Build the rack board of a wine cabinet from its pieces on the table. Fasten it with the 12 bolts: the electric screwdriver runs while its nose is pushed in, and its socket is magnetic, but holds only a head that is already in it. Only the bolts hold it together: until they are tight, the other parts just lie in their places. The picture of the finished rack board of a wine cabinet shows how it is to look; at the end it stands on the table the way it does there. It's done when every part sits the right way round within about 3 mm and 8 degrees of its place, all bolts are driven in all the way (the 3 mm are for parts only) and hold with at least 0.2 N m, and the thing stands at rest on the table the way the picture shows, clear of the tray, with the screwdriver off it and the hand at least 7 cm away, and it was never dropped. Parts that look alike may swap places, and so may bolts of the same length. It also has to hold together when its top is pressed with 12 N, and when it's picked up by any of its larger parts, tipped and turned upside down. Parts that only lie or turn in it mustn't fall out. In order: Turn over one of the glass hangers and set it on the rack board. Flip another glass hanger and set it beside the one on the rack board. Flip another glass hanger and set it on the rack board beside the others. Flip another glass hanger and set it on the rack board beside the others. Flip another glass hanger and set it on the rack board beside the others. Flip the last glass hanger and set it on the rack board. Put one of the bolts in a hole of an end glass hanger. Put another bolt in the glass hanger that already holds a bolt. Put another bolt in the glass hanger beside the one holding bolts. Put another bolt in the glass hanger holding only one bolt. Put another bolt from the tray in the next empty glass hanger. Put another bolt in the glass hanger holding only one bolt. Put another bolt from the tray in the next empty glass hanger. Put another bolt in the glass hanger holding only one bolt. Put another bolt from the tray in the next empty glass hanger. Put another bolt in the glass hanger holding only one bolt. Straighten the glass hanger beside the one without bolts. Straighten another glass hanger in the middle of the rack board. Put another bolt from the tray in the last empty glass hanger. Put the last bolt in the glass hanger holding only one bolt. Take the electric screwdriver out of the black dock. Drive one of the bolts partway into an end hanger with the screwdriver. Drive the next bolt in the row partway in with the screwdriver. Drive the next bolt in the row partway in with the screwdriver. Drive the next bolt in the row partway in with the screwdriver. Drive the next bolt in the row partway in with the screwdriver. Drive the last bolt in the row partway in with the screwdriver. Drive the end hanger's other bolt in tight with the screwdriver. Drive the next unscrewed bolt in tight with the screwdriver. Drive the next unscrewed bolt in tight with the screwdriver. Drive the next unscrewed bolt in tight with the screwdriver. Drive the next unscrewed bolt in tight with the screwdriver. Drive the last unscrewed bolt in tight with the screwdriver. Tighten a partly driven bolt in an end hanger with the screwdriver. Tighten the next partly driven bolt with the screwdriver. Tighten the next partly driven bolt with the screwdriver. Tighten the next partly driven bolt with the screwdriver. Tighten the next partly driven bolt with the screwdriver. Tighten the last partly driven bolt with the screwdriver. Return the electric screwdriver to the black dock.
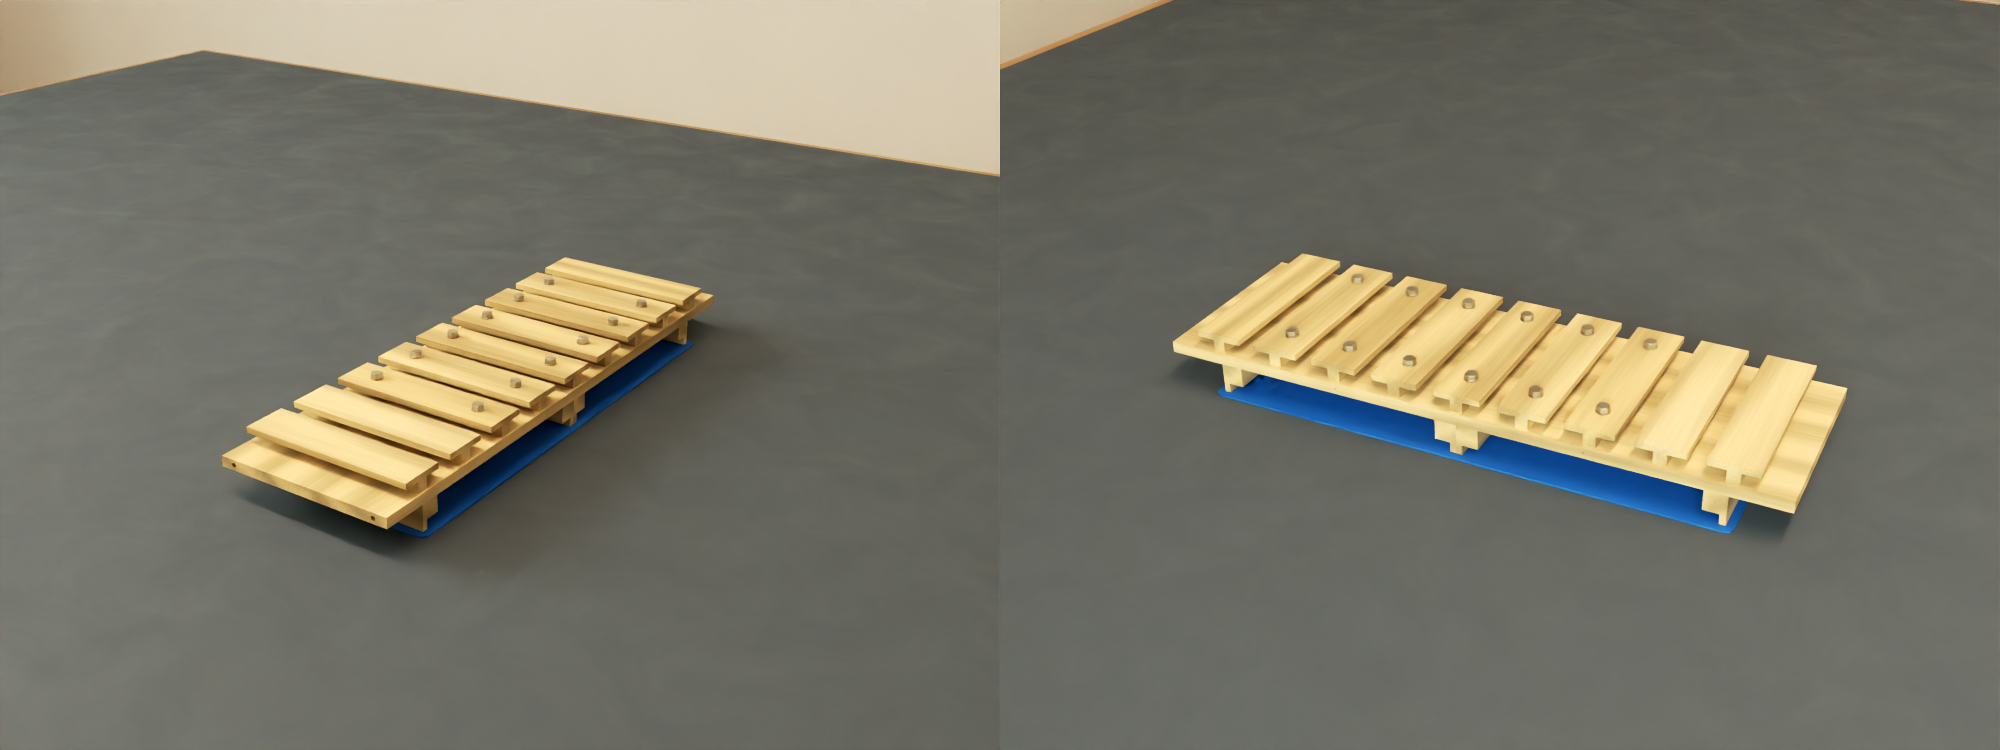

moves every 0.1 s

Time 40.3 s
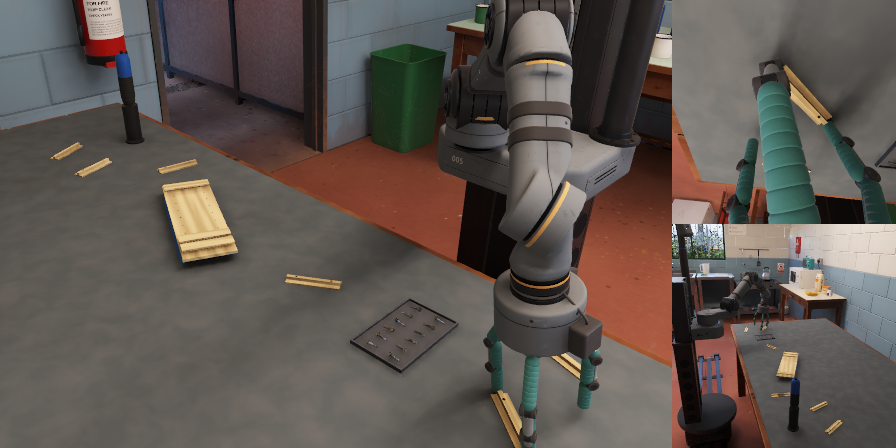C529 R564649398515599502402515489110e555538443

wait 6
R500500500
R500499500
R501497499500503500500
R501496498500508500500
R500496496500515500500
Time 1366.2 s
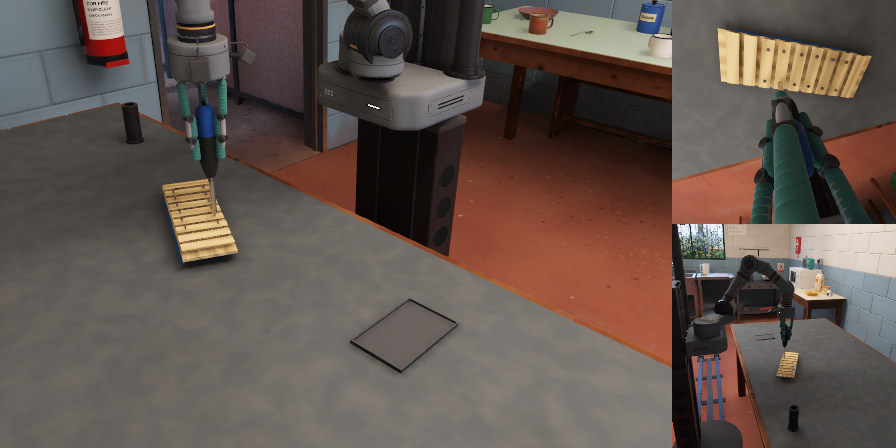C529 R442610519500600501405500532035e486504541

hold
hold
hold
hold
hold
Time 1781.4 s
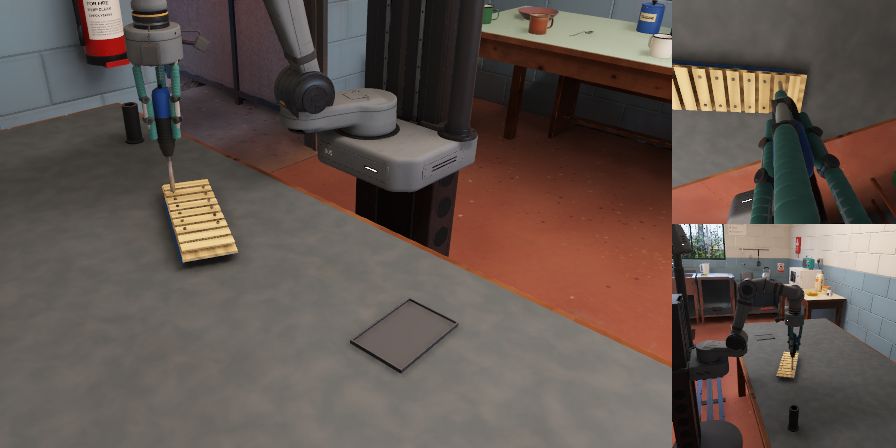C529 R416610544500600500407500538035e468531571

hold
hold
R500503500
R500504500
hold
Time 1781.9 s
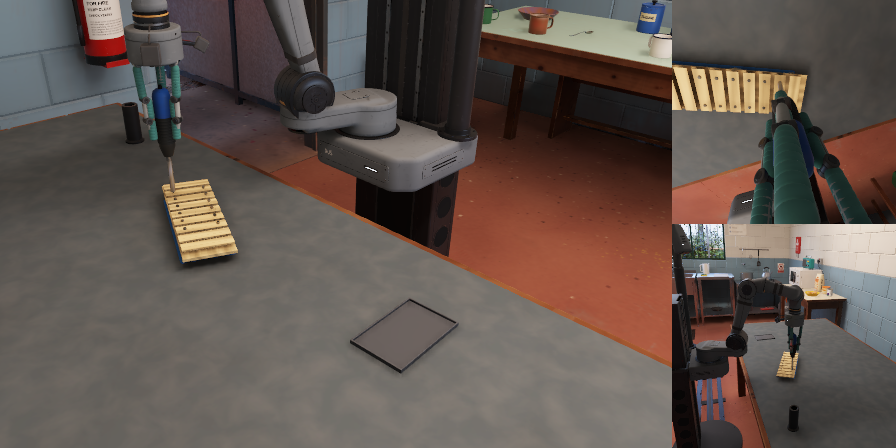C529 R416610544500600500407500538035e468531571

hold
R500504500
hold
hold
R499504500
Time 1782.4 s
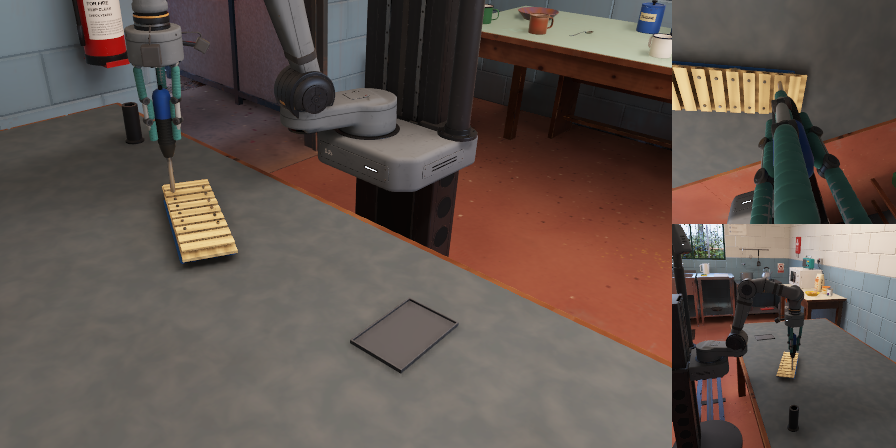C529 R416610544500600500407500538035e468531571

hold
hold
R500504500
hold
hold
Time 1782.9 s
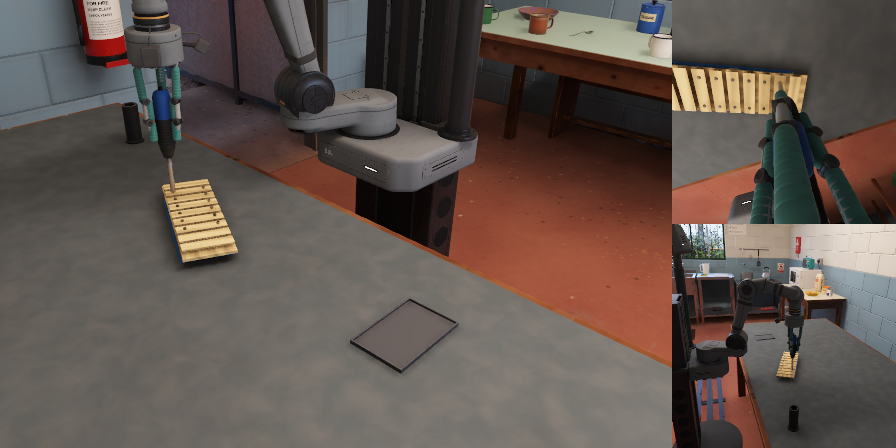C529 R416611544500600500407500538035e468531571

hold
hold
R500504500
hold
hold
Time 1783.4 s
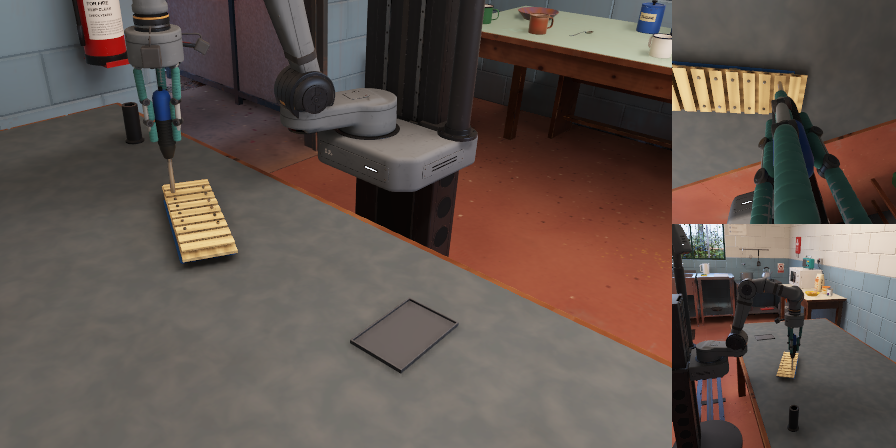C529 R416611544500600500407500538035e468531571

hold
R500504500
hold
hold
R499504500
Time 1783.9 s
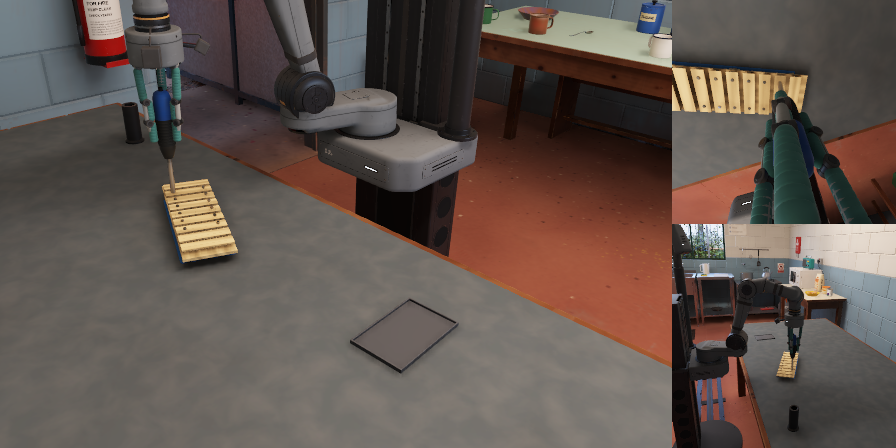C529 R416611544500600500407500537035e468531571

hold
hold
hold
R500505500
hold
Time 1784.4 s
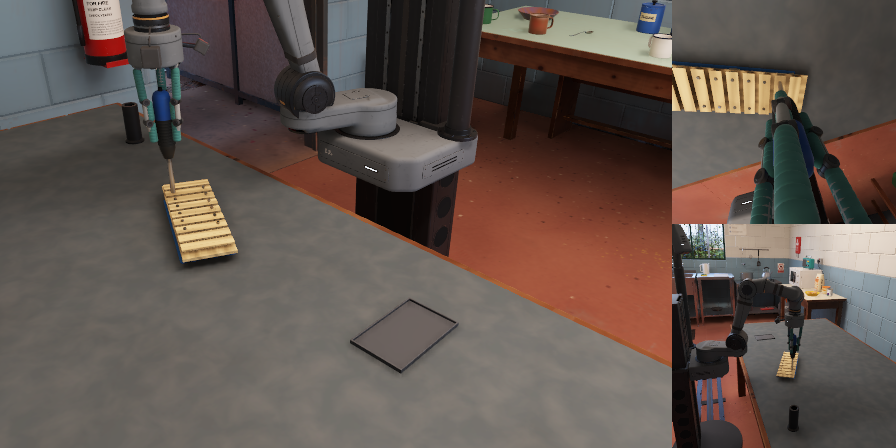C529 R416611544500600500407500538035e468531571

R500504500
hold
hold
hold
hold
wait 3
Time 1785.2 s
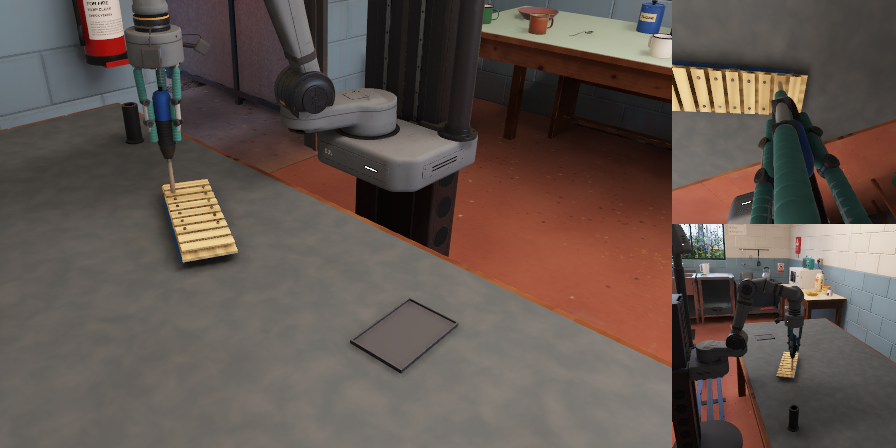C529 R416611544500600500407500538035e468531571

Re496500503
hold
hold
hold
hold
hold
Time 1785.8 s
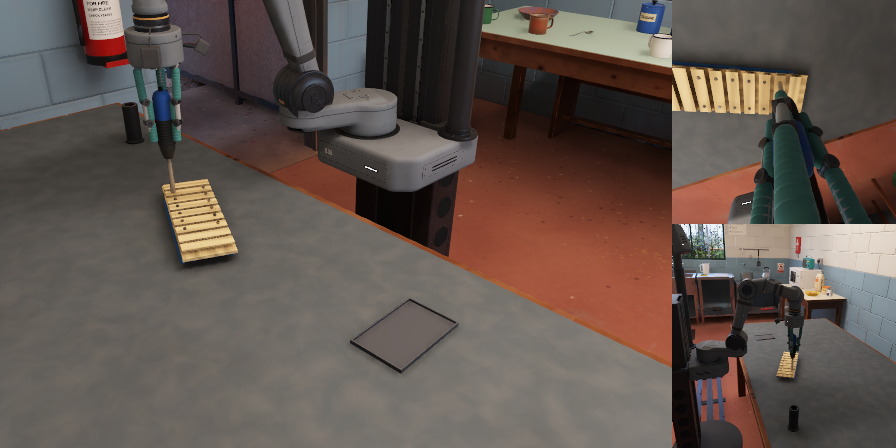C529 R416611544500600500407500538035e467531572

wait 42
R500504500500498500500
R500504500500494500500
R500494500500494500500
R499479500500497499500
R500476500
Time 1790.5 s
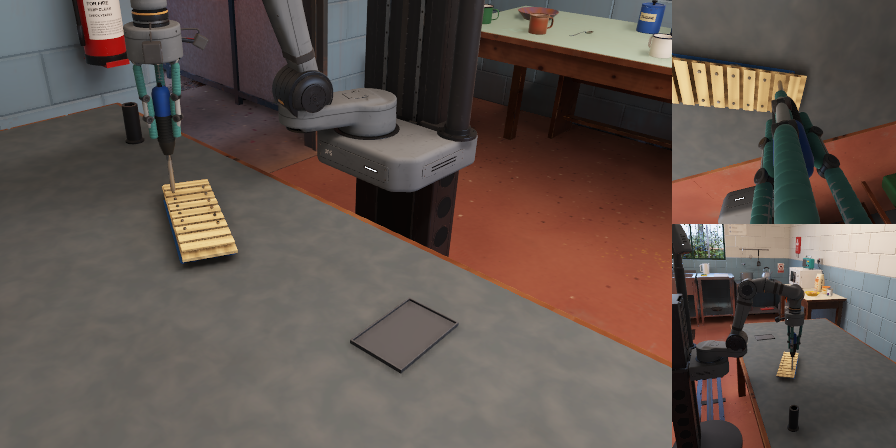C529 R416608544500600500405500532035e467531573

R500484500
R500494500
hold
R500499500
hold
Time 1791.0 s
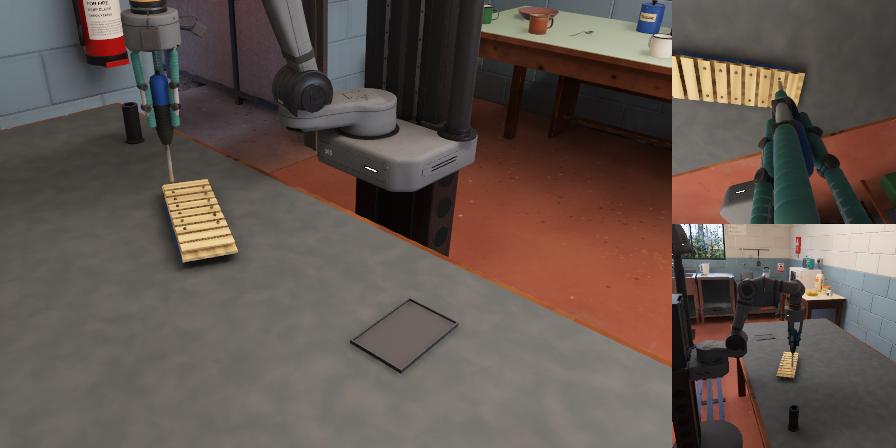C529 R416603544500600500405500532035e467531573

hold
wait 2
R500495500e500496499
R500487500e500488499
R500479500e500479500
R501475500e500474500
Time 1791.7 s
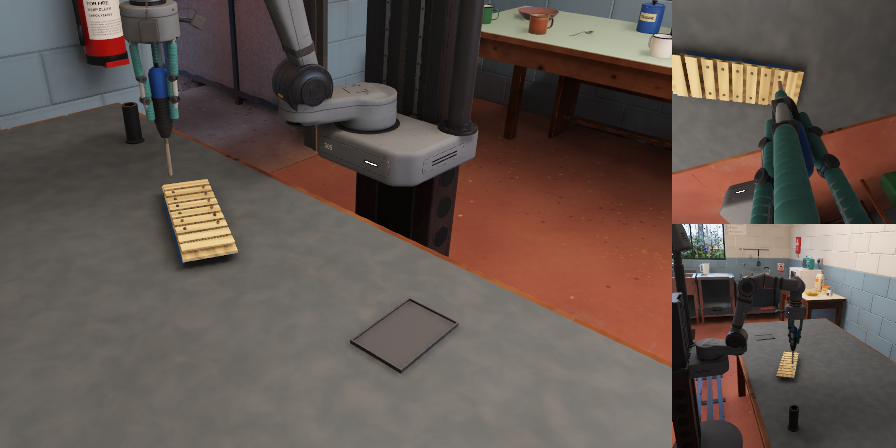C529 R416599544500600500405500532035e467526573

R501475500e500474500
R500478500e500477500
R500486500
hold
hold
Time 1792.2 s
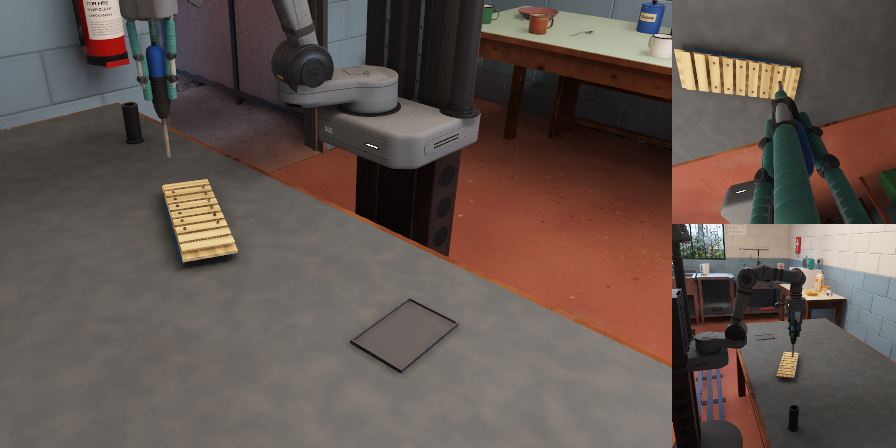C529 R416590544500600500405501532035e467518573

hold
hold
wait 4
R502499498
R504501495
R508504490
